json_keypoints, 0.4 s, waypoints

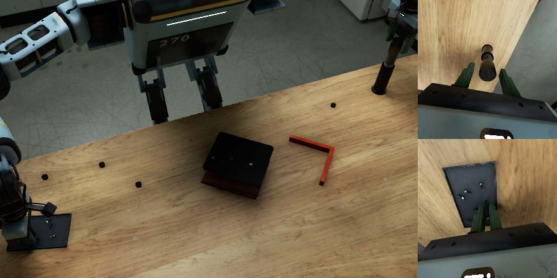R 510 -561 29, -1 -1 -100, 99 -16 -1, 11. L 346 568 192, 0 0 -100, -100 -8 0, 56. Camera 1156 -321 1022, -61 22 -77, 35 94 -1
{"right": {"points": [510.8, -560.6, 149.0, 494.3, -558.8, 29.1, 525.0, -563.8, 28.9]}, "left": {"points": [346.0, 568.2, 311.6, 308.0, 564.9, 191.8, 383.3, 571.3, 191.5]}}

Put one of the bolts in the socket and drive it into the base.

{"right": {"points": [510.7, -560.6, 149.4, 494.2, -558.9, 29.5, 524.9, -563.9, 29.2]}, "left": {"points": [344.1, 567.7, 260.9, 312.0, 565.5, 140.7, 377.4, 571.1, 141.1]}}
